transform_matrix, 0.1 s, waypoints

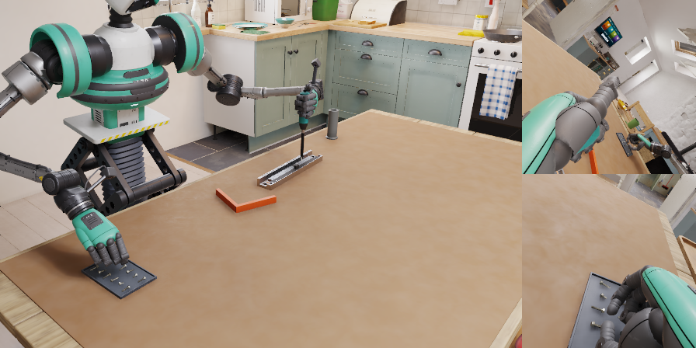R 486 -352 23, 14 20 -97, 99 -12 12, 1, tips 18 35 106, 18 59 108, 6 43 74, -10 40 66, -22 39 60. L 396 364 240, -27 -96 2, -96 27 2, 0, tips 65 -96 79, 22 -51 85, 5 -48 85, -12 -45 83, -30 -56 81. Base. Camera 1334 -843 658, -60 69 -41, 75 66 1
right matrix: 0.092 0.985 0.144 0.486 0.973 -0.119 0.196 -0.352 0.211 0.122 -0.970 0.023; gripper: 0.001; thumb: 0.018 0.035 0.106; index: 0.018 0.059 0.108; middle: 0.006 0.043 0.074; ring: -0.010 0.040 0.066; little: -0.022 0.039 0.060
left matrix: 0.021 -0.962 -0.274 0.396 0.015 0.274 -0.962 0.364 1.000 0.016 0.020 0.240; gripper: 0.000; thumb: 0.065 -0.096 0.079; index: 0.022 -0.051 0.085; middle: 0.005 -0.048 0.085; ring: -0.012 -0.045 0.083; little: -0.030 -0.056 0.081
base: 0.000 0.000 0.000

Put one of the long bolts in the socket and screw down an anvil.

right matrix: 0.092 0.985 0.144 0.486 0.973 -0.120 0.197 -0.353 0.211 0.122 -0.970 0.022; thumb: 0.017 0.035 0.106; index: 0.018 0.059 0.109; ring: -0.010 0.041 0.065; little: -0.021 0.039 0.059
left matrix: 0.018 -0.961 -0.275 0.396 0.009 0.275 -0.961 0.364 1.000 0.015 0.014 0.234; thumb: 0.064 -0.096 0.080; index: 0.022 -0.051 0.082; middle: 0.005 -0.048 0.081; ring: -0.012 -0.046 0.081
base: 0.000 -0.001 0.000
